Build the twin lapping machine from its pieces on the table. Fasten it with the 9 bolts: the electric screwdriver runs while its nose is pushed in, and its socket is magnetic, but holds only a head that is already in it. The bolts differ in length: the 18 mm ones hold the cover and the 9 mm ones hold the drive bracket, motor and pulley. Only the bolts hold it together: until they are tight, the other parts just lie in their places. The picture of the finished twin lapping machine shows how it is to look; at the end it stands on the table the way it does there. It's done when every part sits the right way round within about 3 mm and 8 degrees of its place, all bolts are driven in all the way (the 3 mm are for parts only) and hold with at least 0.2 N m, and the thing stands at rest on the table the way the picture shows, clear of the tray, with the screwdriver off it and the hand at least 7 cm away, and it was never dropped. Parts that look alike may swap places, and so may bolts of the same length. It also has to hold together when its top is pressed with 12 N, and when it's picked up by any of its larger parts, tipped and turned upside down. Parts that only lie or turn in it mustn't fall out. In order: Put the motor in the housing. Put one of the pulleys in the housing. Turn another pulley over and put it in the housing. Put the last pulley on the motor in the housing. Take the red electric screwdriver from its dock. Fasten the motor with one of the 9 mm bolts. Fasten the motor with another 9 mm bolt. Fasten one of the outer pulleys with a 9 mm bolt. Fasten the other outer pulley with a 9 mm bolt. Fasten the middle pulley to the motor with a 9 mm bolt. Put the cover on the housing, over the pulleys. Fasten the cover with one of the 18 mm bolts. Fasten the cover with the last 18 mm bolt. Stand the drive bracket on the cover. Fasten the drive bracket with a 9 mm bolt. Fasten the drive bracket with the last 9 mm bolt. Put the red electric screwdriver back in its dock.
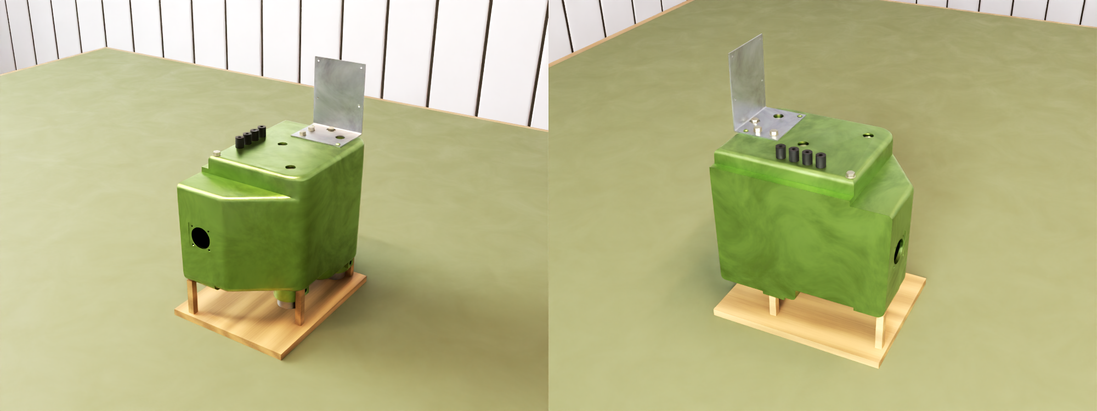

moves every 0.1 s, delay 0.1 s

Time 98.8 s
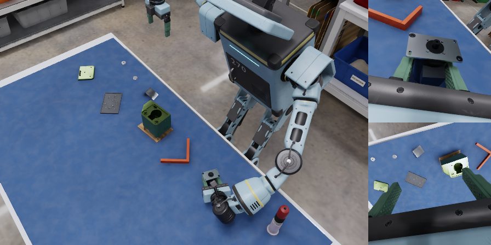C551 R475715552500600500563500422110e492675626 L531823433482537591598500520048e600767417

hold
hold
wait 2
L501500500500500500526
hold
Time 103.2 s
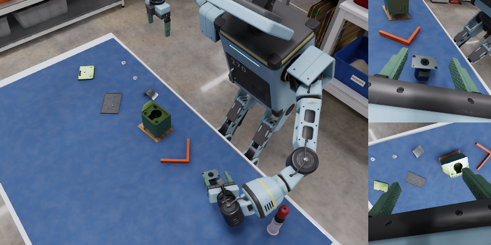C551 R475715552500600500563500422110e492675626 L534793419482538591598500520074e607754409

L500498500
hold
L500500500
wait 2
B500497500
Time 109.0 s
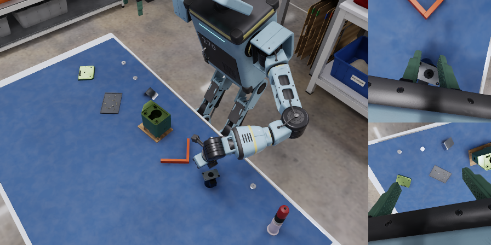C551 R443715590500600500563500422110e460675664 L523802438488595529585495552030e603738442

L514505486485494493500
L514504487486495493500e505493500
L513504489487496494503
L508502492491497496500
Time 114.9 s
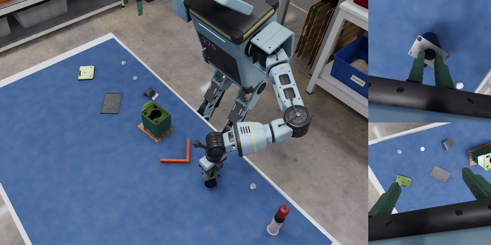C551 R443715590500600500563500422110e460675664 L531811430500600501578500562018e605737442

L501505500
L501505500
L500505500
L500504500
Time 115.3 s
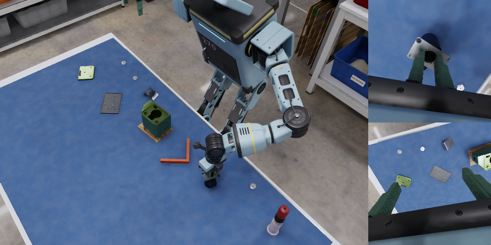C551 R443715590500600500563500422110e460675664 L531813430500600501578500562018e605738442

L500500500
hold
hold
hold
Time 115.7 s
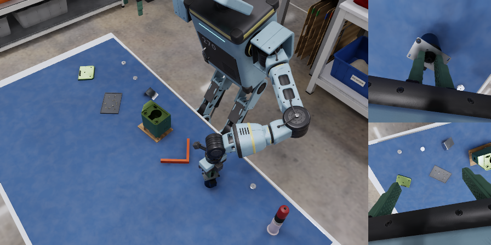C551 R443715590500600500563500422110e460675664 L531813430500600501578500562018e605738442

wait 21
L500500500500500500481
hold
hold
hold
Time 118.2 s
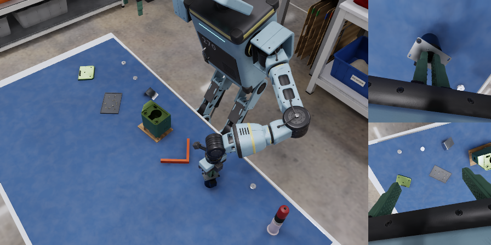C551 R443715590500600500563500422110e460675664 L531813430500600501578500562008e605738442

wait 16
L500496500
L500492501
L498483502500501500500
L496474505500502500500
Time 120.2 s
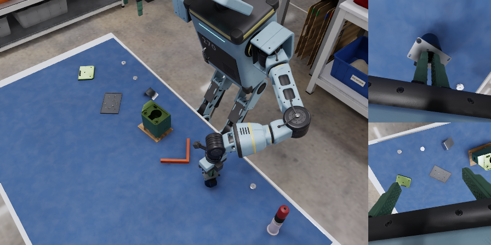C551 R443715590500600500563500422110e460675664 L531811431500600501579499562008e605738442

L492469510500504500500
L488468515500506500500
L485470519500507500500
L484471521500508500500
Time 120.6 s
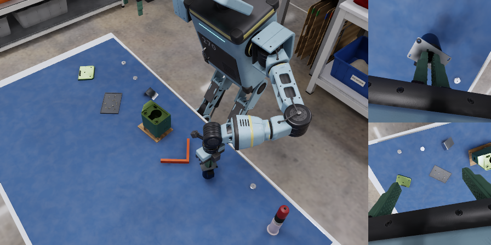C551 R443715590500600500563500422110e460675664 L527799435500600501583499556008e604735442

L484472522500509500500
L483471522500509500500
L483470522500509500500
L483471522500509500500
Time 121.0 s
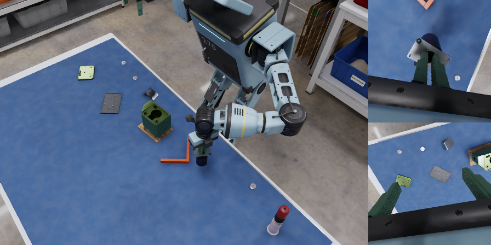C551 R443715590500600500563500422110e460675664 L520787445500600501589499545008e598732441

L482474521499509501500e480489499
L481478522500509501500
L479484525500510500500
L477489527500511500500
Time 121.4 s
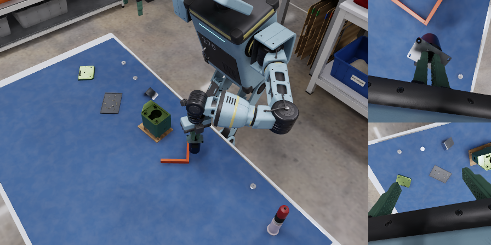C551 R443715590500600500563500422110e460675664 L512777454500600501595500533008e590728440

L476494528500512500500
L476497529500512500500
L476498529500512500500
L475497528500512501500
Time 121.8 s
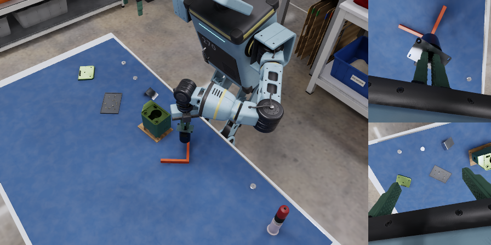C551 R443715590500600500563500422110e460675664 L502776466500600500599499515008e576728442

L475497529500512501500
L476498531500513500500e467496511
L476499531500512500500
L476499531500512500500
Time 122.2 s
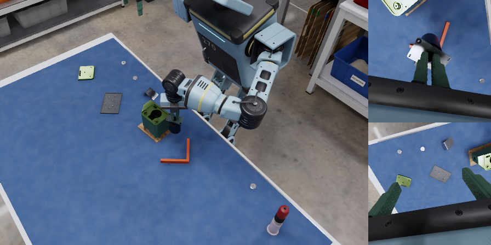C551 R443715590500600500563500422110e460675664 L491775479500600501600500496008e563728445

L476499531499512500500
L476499531499513501500
L476498530500513501500
L477498529500512500500
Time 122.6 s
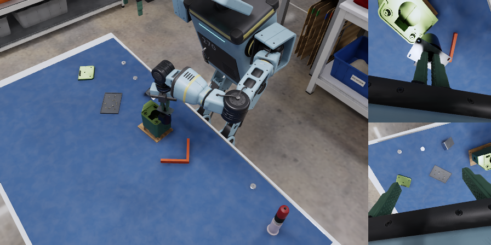C551 R443715590500600500563500422110e460675664 L481776492500600500598500478008e549728452

L478498527500511500500
L481498525500510500500
L486497518500507501500
L491498512500505501500
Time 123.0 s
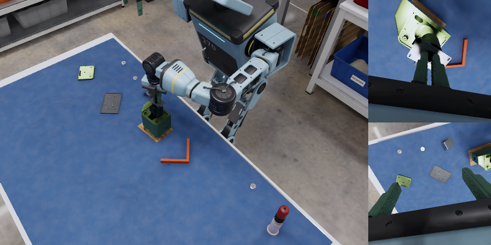C551 R443715590500600500563500422110e460675664 L472775503500600500593500463008e537727461

L496498505
hold
L500498500
hold
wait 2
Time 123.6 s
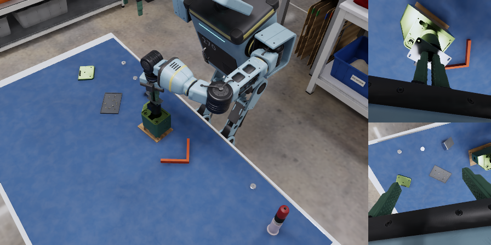C551 R443715590500600500563500422110e460675664 L470775505500600500592500460008e534727463

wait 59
L500499500
L500500500
L500502501500500499500
L500503501
L500503501
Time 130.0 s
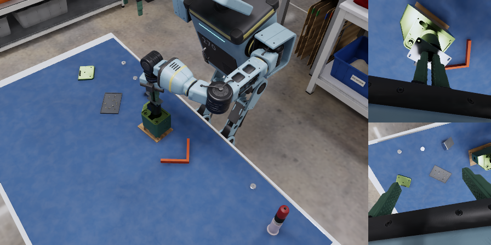C551 R443715590500600500563500422110e460675664 L470776505500600500592500460008e534728463

L499503500
L500503500
L500504500
L501504500
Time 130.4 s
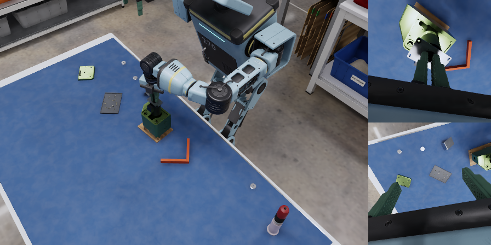C551 R443715590500600500563500422110e460675664 L470778505500600500592500460008e534729463

L501504500
L500504500
L500504500
L500503500
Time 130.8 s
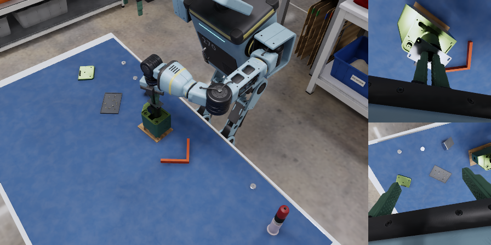C551 R443715590500600500563500422110e460675664 L470781505500600500592500460008e534730463

L500503500
L500504500
L500504500
L500504500
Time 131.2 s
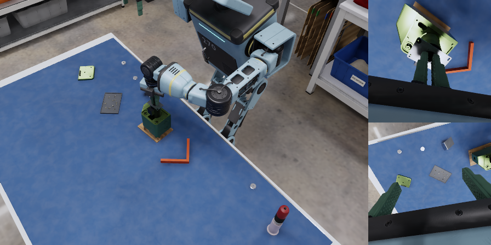C551 R443715590500600500563500422110e460675664 L470783505500600500592500460008e534731463

L500504501
L500504501
L500503500
L500503500
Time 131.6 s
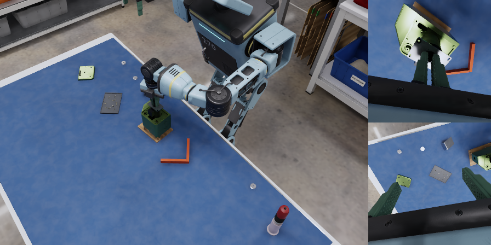C551 R443715590500600500563500422110e460675664 L470786505500600500592500460008e534733464

L500504500
L500504501
L501504500
L501503500
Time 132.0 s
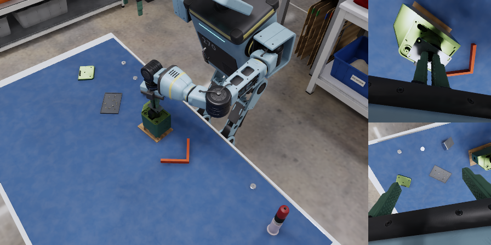C551 R443715590500600500563500422110e460675664 L469788505500600500592500460008e534734464

L500504500
L500504501
L500504501
L500503500
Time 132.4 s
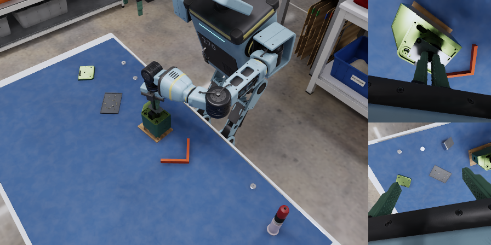C551 R443715590500600500563500422110e460675664 L470790505500600500592500460008e534735464

L500503499
L500503499
L500504500
L500504500
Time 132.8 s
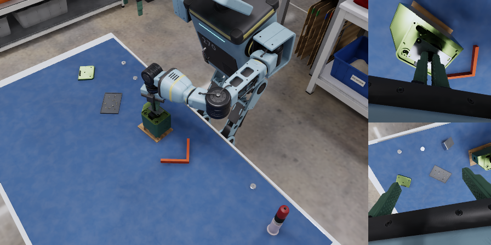C551 R443715590500600500563500422110e460675664 L470792505500600500592500460008e535736464

L500504500
L501504500
L501504501
L501504501
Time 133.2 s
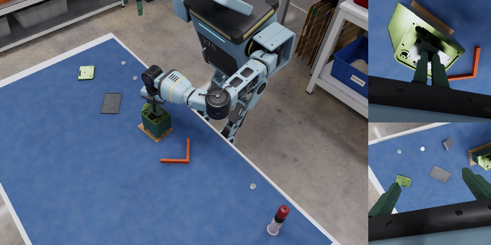C551 R443715590500600500563500422110e460675664 L470795505500600500592500460008e535737464

L500504500
L501504500
L501503500
L500503501
